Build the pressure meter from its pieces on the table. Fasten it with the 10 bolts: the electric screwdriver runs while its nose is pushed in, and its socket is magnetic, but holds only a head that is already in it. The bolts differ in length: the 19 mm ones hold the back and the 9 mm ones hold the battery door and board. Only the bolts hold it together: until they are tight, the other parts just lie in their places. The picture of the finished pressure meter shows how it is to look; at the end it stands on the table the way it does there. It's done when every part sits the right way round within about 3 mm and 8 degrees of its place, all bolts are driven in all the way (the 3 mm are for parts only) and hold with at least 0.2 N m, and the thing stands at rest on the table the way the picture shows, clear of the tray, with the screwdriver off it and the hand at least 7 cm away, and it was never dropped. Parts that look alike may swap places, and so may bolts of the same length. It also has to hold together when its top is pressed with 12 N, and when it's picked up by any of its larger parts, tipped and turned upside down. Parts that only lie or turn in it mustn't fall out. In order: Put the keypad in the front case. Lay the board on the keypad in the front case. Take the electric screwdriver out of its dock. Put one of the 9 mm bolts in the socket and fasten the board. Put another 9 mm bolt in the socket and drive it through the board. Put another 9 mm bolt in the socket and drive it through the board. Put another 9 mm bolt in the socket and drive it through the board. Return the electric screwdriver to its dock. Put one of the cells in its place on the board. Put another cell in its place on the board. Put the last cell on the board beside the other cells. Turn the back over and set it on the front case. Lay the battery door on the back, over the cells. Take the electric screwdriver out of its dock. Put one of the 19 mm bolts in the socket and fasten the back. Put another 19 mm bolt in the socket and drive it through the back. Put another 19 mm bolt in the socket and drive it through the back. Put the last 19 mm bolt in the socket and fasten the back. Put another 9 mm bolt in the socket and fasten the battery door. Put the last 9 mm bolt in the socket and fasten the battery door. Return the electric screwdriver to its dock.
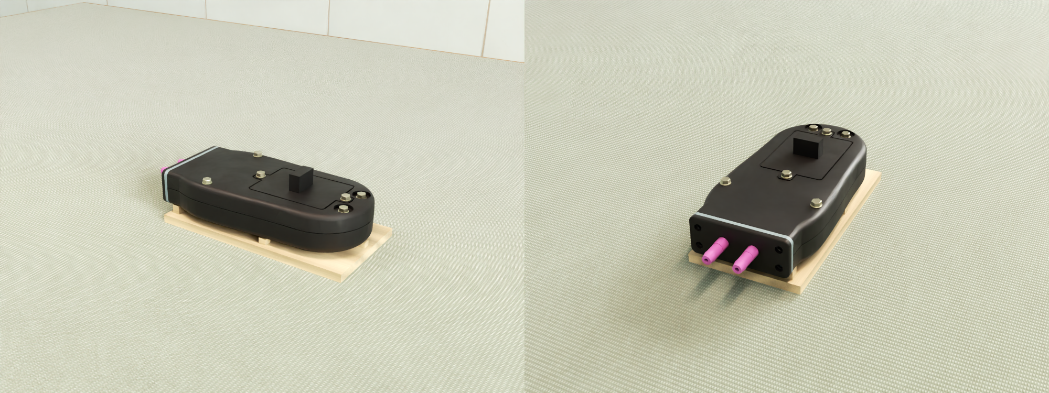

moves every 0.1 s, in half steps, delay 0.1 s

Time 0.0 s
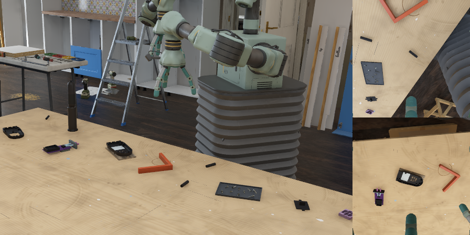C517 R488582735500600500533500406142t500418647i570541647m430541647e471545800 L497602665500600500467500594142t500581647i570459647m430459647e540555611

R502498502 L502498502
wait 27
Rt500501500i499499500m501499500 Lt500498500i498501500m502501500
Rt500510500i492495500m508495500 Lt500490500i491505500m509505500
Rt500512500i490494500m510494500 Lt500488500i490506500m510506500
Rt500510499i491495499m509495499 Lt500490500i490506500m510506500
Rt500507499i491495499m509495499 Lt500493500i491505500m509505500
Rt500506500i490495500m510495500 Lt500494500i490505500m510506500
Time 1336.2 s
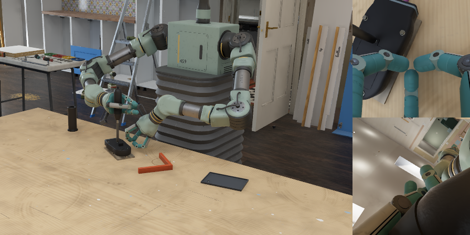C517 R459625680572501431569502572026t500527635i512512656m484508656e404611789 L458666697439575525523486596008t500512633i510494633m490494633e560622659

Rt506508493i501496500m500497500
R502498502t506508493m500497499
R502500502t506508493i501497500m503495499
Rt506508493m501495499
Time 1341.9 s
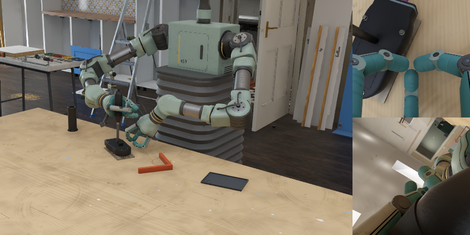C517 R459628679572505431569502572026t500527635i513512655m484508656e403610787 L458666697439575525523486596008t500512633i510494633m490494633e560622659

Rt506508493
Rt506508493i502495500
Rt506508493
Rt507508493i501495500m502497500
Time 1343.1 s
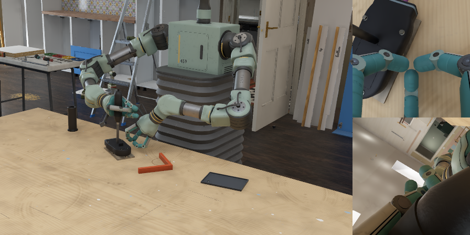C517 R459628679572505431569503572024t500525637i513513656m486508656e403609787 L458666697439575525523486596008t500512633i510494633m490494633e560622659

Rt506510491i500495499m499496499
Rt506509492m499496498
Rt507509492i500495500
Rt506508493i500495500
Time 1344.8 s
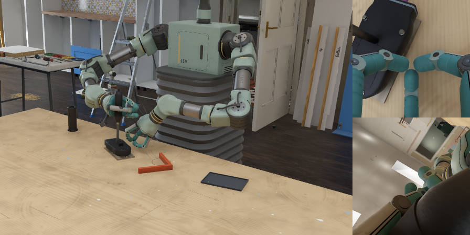C517 R459628679572505431569502572027t500527634i512512655m482510656e403610787 L458666697439575525523486596008t500512633i510494633m490494633e560622659

Rt507508493m505495499
Rt507508493m505495499
Rt507508493i502495500m505495499
Rt507508493
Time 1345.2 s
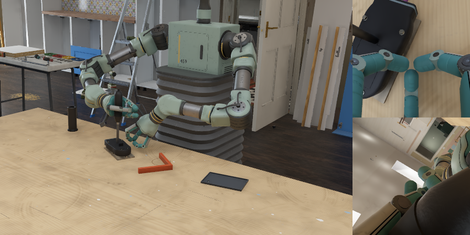C517 R459628679572505431569502572024t500527635i512512655m486508655e403609787 L458666697439575525523486596008t500512633i510494633m490494633e560622659

Rt507508493m503496499
Rt507508493m503495498
Rt507508493i502496500
Rt507508493m501496499
Rt507508493m499498500
Rt507508493
Rt507508493m499498500
Rt507508493m499498500
Rt507508493m499498500
Rt507508493
Rt507508493m499498500
Rt507508493
Rt507508493
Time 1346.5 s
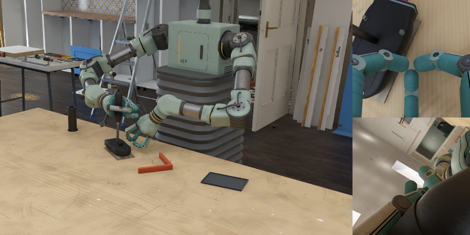C517 R459628679572505431569502572025t500527634i513512655m485508655e403609787 L458666697439575525523486596008t500512633i510494633m490494633e560622659

R497514507492498491500t507508493
R492504512489498488500t507508493
R485496519482498481500t507508493
R475488529477500474500t507508493m500497500
R468486537470500469500t507508493
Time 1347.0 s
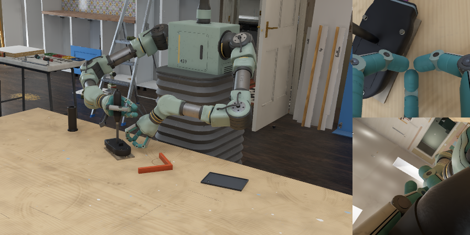C517 R457627681573498431569502572026t500527634i513512655m484508656e404613790 L458666697439575525523486596008t500512633i510494633m490494633e560622659

R463486542467500468500t507508493
R459488543467500468500t507508493i500496500m500496500
R460488545467500468500t507508493m500497500
R458490545467500468500t507508493m501496499
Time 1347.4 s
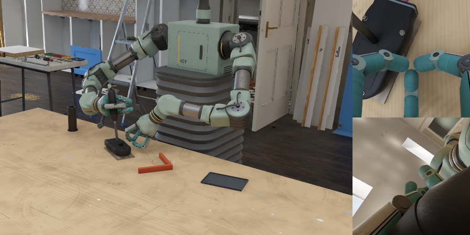C517 R451624687571477433569503572028t500527635i514513656m482510656e409621795 L458666697439575525523486596008t500512633i510494633m490494633e560622659

R458494545468502470500t507508493m503494498
R461496540472502473500t507508493
R470496532477502478500t507508493m500496499
R480492522483500485500t507508493
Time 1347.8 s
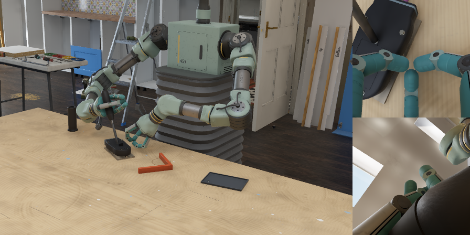C517 R445622694566458437570503571025t500527635i514513656m486507655e413627798 L458666697439575525523486596008t500512633i510494633m490494633e560622659

R491488514t507508493i499495499m499497500
R496480509t507508493i498495499m500497500
R498474509t507508493i498495499m500497500
R496468511t507508493m499497500
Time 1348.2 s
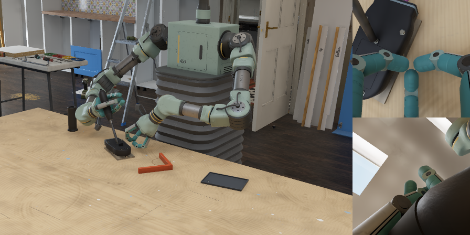C517 R443620695564453439570503571025t500527634i513512655m485508655e414628799 L458666697439575525523486596008t500512633i510494633m490494633e560622659

R494462511t507508493m499497500
R494466509t507508493
R495474507t507508493
Rt507508493e494490499
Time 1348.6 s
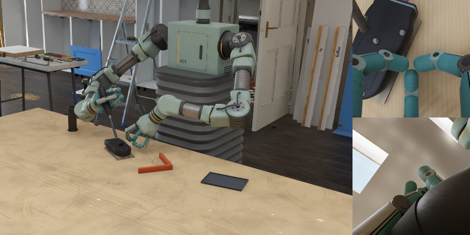C517 R442616697564453440570504571026t500527635i512512655m484508656e412626801 L458666697439575525523486596008t500512633i510494633m490494633e560622659

Rt507508493
Rt507508493
Rt507508493
Rt507508493i500496500
Rt507508493
Rt507508493
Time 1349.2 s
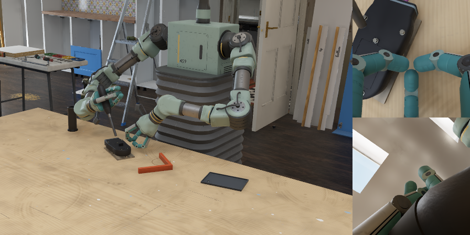C517 R442615697564453440570504571027t500527635i515513656m485508655e412626801 L458666697439575525523486596008t500512633i510494633m490494633e560622659

Rt507508493i500496500m501496499
Rt507508493i499495499
Rt507508493i498495499
Rt507508493
Rt507508493
Rt507508493
Rt507508493
Rt507508493
Rt507508493
Rt507508493
Rt507508493m499498500
Rt507508493
Rt507508493
Rt507508493i499496499
Rt507508493
Rt507508493
Rt507508493
Rt507508493
Rt507508493
Rt507508493m499496500
Rt507508493
Rt507508493m499496500
Rt507508493
Rt507508493m499496500
Rt507508493m500495499
Rt507508493
Rt507508493
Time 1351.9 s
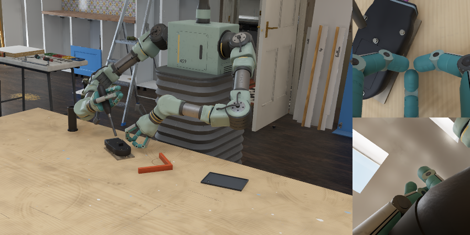C517 R442615697564453440570504571025t500527634i512512655m484509656e412626801 L458666697439575525523486596008t500512633i510494633m490494633e560622659

Rt507508493m500496499
Rt507508493i501497500
Rt507508493
Rt507508493
Rt507508493m500496500
Rt507508493
Rt507508493m499497500
Rt507508493
Rt507508493i501497501
Rt507508493
Rt507508493
Rt507508493
Rt507508493
Rt507508493
Rt507508493
Rt507508493m500497499
Rt507508493
Rt507508493i498495499
Rt507508493
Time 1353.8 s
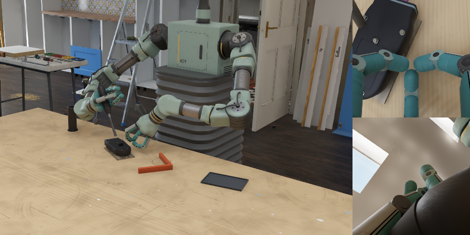C517 R442615697564453440570504571025t500527634i513513656m486507655e412626801 L458666697439575525523486596008t500512633i510494633m490494633e560622659

Rt507508493
Rt507508493i500497499
Rt507508493i500497499
Rt507508493i499496499
Rt507508493
Rt507508493m500497501
Rt507508493
Rt507508493
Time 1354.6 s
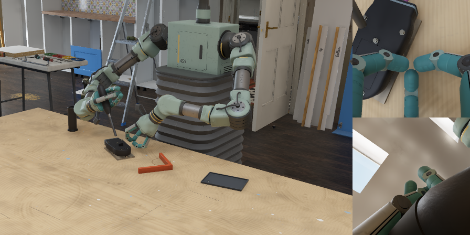C517 R442615697564453440570504571025t500527634i512512655m484509656e412626801 L458666697439575525523486596008t500512633i510494633m490494633e560622659

Rt507508493m499497500
Rt507508493
Rt507508493m501496499
Rt507508493i500497500m502495499
Rt507508493
Rt507508493i499496500m501495499
Rt507508493i500497500
Rt507508493
Rt507508493m501495499
Rt507508493
Rt507508493
Rt507508493
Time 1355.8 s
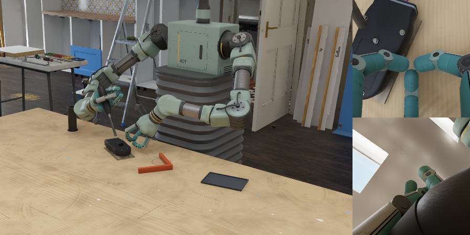C517 R442615697564453440570504571024t500527634i513512655m486507654e412626801 L458666697439575525523486596008t500512633i510494633m490494633e560622659

Rt507508493
Rt507508493m499496499
Rt507508493
Rt507508493
Rt507508493m498497500
Rt507508493
Rt507508493
Rt507508493
Rt507508493m499497500
Rt507508493
Rt507508493
Rt507508493m500496500
Rt507508493i500497500
Rt507508493m500497500
Rt507508493
Rt507508493
Rt507508493m500496500
Rt507508493
Rt507508493
Rt507508493m503495499
Rt507508493m504494498
Rt507508493
Rt507508493m503494498
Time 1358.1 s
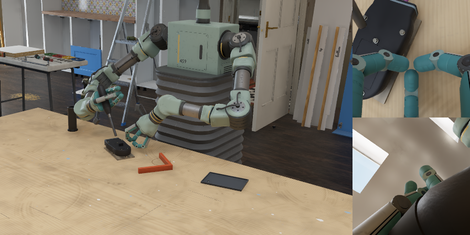C517 R442615697564453440570504571025t500527635i514513656m486507655e412626801 L458666697439575525523486596008t500512633i510494633m490494633e560622659

Rt507508493m499496499
Rt507508493m498497500
Rt507508493i499495499
Rt507508493
Rt507508493i499495499m499497500
Rt507508493
Rt507508493
Rt507508493
Rt507508493i500497500
Rt507508493
Rt507508493i500497500
Rt507508493 L508492498
Rt507508493 L519482494
Rt507508493 L538472484
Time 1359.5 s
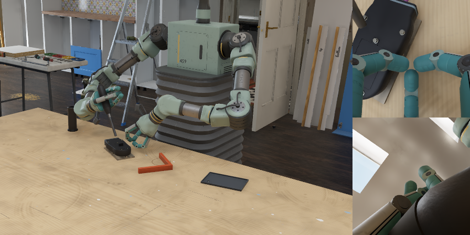C517 R442615697564453440570504571026t500527634i513512656m484508656e412626801 L458665697439575525523486596008t500512633i510494633m490494633e561621659

Rt507508493 L559462470496502499500
Rt507508493 L576462452489506494500
Rt507508493m500496499 L586470430480512490500
Rt507508493 L593484414473516485500
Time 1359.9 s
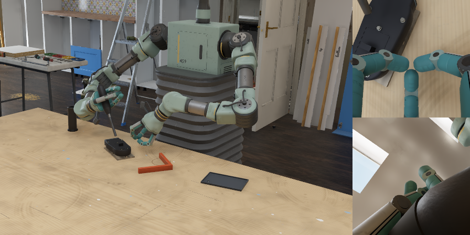C517 R442615697564453440570504571026t500527634i513512656m484508656e412626801 L466661692440577524524489596008t500512633i510494633m490494633e569615655

Rt507508493 L597492401468520482500
Rt507508493m500496500 L600498397465522478500
Rt507508493i499496499m500496499 L600498395465522476500
Rt507508493m500497500 L600498395465522476500
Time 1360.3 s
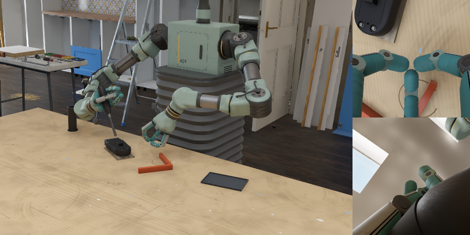C517 R442615697564453440570504571025t500527634i513512655m485508655e412626801 L481660677450585516533502594008t500512633i510494633m490494633e580603649

Rt507508493m499497500 L598498395467522476500
Rt507508493m499497500 L598498395468524474500
Rt507508493m499497500 L596500396468524474500
Rt507508493i500497499 L594500398470526473500
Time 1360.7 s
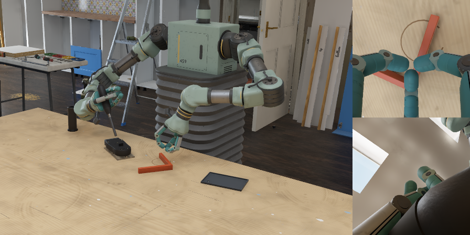C517 R442615697564453440570504571024t500527634i512512655m485508655e412626801 L496660661462592505545514588008t500512633i510494633m490494633e588593647

Rt507508493 L594504400470526473500
Rt507508493i501498500 L593502400472526471500
Rt507508493i502498501 L593502400472526471500
Rt507508493m501496499 L592500398473526469500
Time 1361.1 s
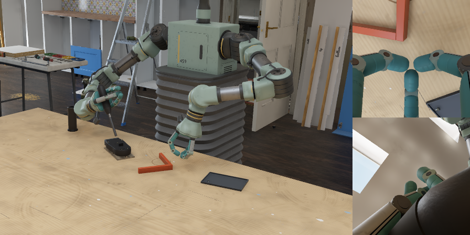C517 R442615697564453440570504571025t500527634i512512654m484508656e412626801 L511661645476597495559519578008t500512633i510494633m490494633e594586647

Rt507508493i500497500 L592500396475526468500
Rt507508493 L589502401478524470500
Rt507508493 L583510412480522471500
Rt507508493 L566520430483518477500
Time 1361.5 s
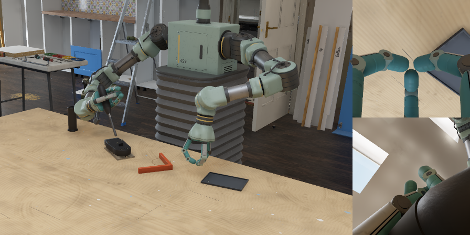C517 R442615697564453440570504571025t500527634i512512655m485508655e412626801 L525662629490598484572518567008t500512633i510494633m490494633e597581647

Rt507508493 L544532457
Rt507508493i499497500 L522534477
Rt507508493m499497500
Rt507508493i500497500 L502512500
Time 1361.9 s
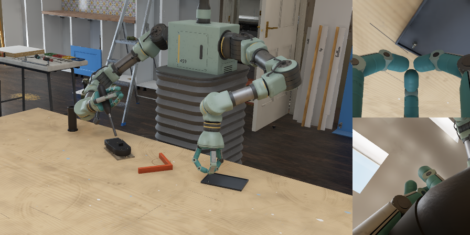C517 R442615697564453440570504571025t500527634i513512655m485508655e412626801 L532667621497598479577516561008t500512633i510494633m490494633e597582648

Rt507508493
Rt507508493
Rt507508493
Rt507508493
Rt507508493
Rt507508493
Rt507508493
Rt507508493i499496500
Rt507508493
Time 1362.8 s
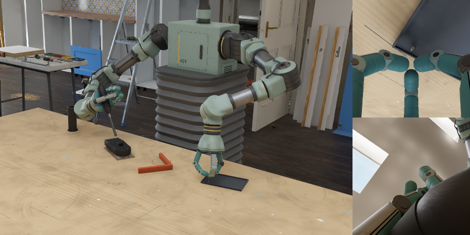C517 R442615697564453440570504571026t500527634i513513656m484508656e412626801 L532668621497598479578516561008t500512633i510494633m490494633e597582648

Rt507508493i500496500
Rt507508493i496494498
Rt507508493i495493498
Rt507508493
Rt507508493i500496499
Rt507508493
Rt507508493i502497500m501496499
Rt507508493i501496500
Rt507508493
Rt507508493i501496500
Rt507508493i501497500
Rt507508493
Rt507508493i501497500
Rt507508493m499497500
Rt507508493
Rt507508493i501497500m498497500
Rt507508493 L500498502500494500500
Rt507508493i501498500 L500498502500484502500
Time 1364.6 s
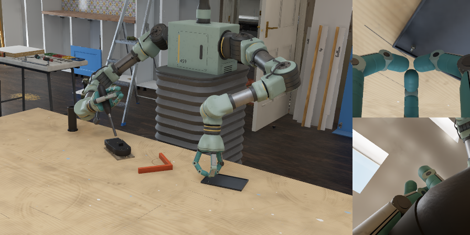C517 R442615697564453440570504571025t500527634i513512655m485508655e412626801 L532668621497598479577516561008t500512633i510494633m490494633e597582648

Rt507508493m499497500 L500496502501470506500
Rt507508493 L500496502502452510500
Rt507508493i500497500 L500496502502438512500
Rt507508493 L501498504505424513500
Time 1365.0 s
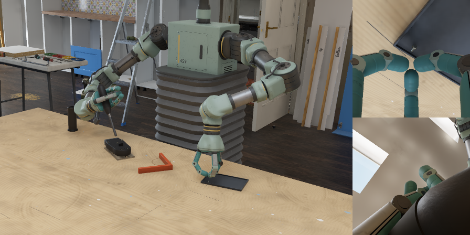C517 R442615697564453440570504571026t500527634i514513655m484508656e412626801 L532668621497598479563518576008t500512633i510494633m490494633e597583648

Rt507508493 L501498504505418515500
Rt507508493 L498498502505414517500
Rt507508493i499496500 L500498502503412518500
Rt507508493 L500498502503410518500
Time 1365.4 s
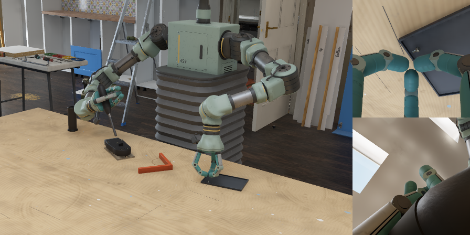C517 R442615697564453440570504571027t500527634i514513656m484508656e412626801 L532668621498598481528519594008t500512633i510494633m490494633e597586648

Rt507508493i499496500 L500498502503410516500
Rt507508493i496495498 L500496502505410515500
Rt507508493i494493498m501496500 L500498502505412515500
Rt507508493i493492497 L501498504505412515500
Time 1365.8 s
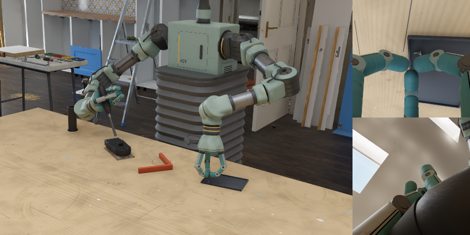C517 R442615697564453440570504571026t500527635i512513656m484509656e412626801 L532668621498598483475516595008t500512633i510494633m490494633e598589649

Rt507508493i499496499 L501498504505412513500e499526506
Rt507509493i501497499m500496499 L501496504505410513500
Rt507509493i502497499m501495499 L501496504505410513500t500499500i499500500m501500500
Rt507509492i502497499m500496499 L501498504505410513500
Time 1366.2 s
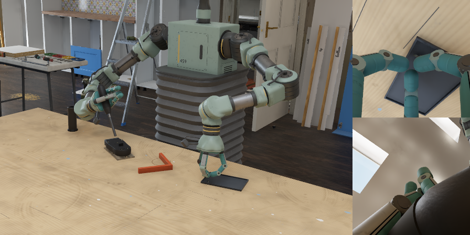C517 R442615697564453440570504571024t500525636i511512655m483509656e412625801 L532668621498599484438511577008t500512633i510494633m490494633e598592650

Rt507510491i502497499m502495499 L501498504503410514500
Rt507509491i503497498 L501498504502410512500
Rt507509492 L500496502502410512500
Rt507509492m501495499 L500496502504412511500
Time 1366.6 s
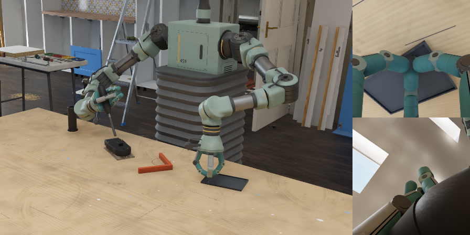C517 R442615697564453440570504571024t500528634i511511654m485508655e412625801 L532668622499599486406504535006t500511633i509494633m491494633e598595651

Rt507508493i501496498 L502496502504412511500
Rt507508493i503498499 L502498502504410511500
Rt507508493i502498500 L503496504504410509500
Rt507508493i505500501m499497500 L501498504504410509500
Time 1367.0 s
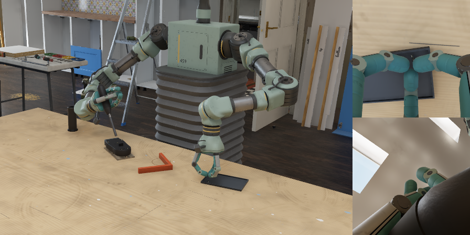C517 R442615697564453440570504571023t500528634i511510652m486507655e412625801 L532668621499599488400498495006t500511633i509494633m491494633e598597651

Rt507508493i502499501 L500496502504410509500
Rt507508493m498497500 L500498502504410509500
Rt507508493i501498501 L500498502504410509500
Rt507508493i500498501 L501498504504410509500
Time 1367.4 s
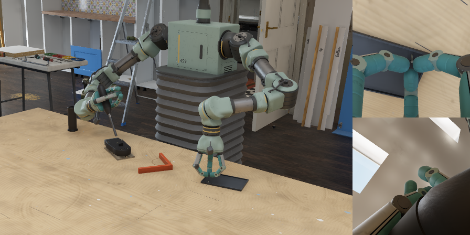C517 R442615697564453440570504571025t500527634i513511653m485508655e412625801 L532668622499599489414494449006t500511633i509494633m491494633e598600652

Rt507508493 L501498504504410507500
Rt507508493 L500498502504410507500
Rt507508493 L502498502504410507500t500499500i499501500m501501500
Rt507508493i497496500 L502498502504410507500
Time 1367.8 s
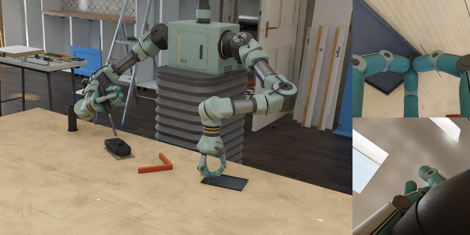C517 R442615697564453440570504571025t500527634i513512654m485508655e412625801 L532668622499600491447492415006t500511633i509494633m491494633e598603653

Rt507508493i499497500 L503498504504410507500
Rt507508493 L501496504503410506500
Rt507508493i500498500 L501498504503410506500e490512502
Rt507508493i499498500 L501498504503410506500
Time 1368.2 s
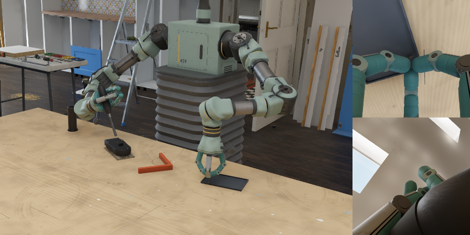C517 R442615697564453440570504571025t500527634i513512655m485508655e412625801 L532668622499600493498493400004t500510633i509495633m491495633e597606654

Rt507508493 L500498502503410506500e491500496
Rt507508493i499497500 L501498504503410504500
Rt507508493 L501496504503410504500e493494493
Rt507508493 L501496504503410504500
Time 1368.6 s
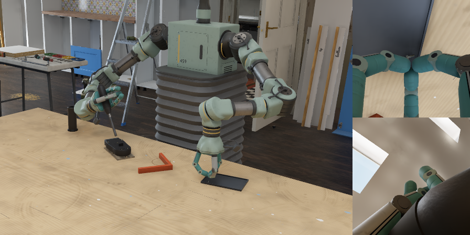C517 R442615697564453440570504571026t500527634i513513656m485508655e412626801 L532669622500600495539495408004t500510633i509495633m491495633e597606654

Rt507508493 L501496504503410504500
Rt507508493 L503496504503410506500e494502499
Rt507508493i498495499m500497499 L503498504503410504500
Rt507508493 L502496502503410504500e493498497
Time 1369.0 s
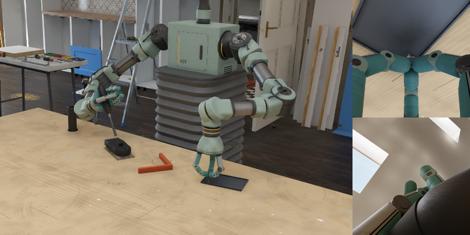C517 R442615697564453440570504571026t500527634i514513656m485508655e412626801 L532668623500600496580498440004t500510633i509495633m491495633e597606654

Rt507508493 L500496502502408502500e491498496
Rt507508493m501496499 L498496502502408502500
Rt507508493i499496500 L498498502502410502500e491498496
Rt507508493m502496499 L498498502504410501500
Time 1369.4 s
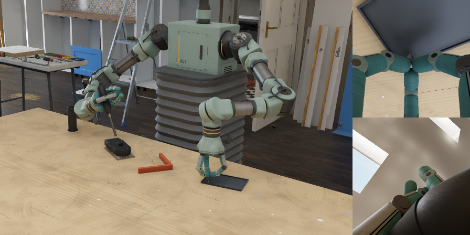C517 R442615697564453440570504571024t500527634i513513655m486507654e412626801 L532668623500600497598499479004t500510633i509495633m491495633e596606654

Rt507508493 L500498502504414501500
Rt507508493i496494499 L500498502502420502500
Rt507508493i494493498 L503504504502434502500
Rt507508493 L501512504500452502500
